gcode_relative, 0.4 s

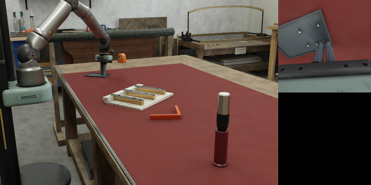R 507 232 26, -11 -8 -99, 59 -81 0, 6. Base. Camera -31 -1828 496, 34 90 -28, 93 -36 -2

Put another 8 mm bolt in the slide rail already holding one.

G91 G1 X11.2 Y-49.0 Z25.7 A-5.0 B6.6 C6.2 S0.1
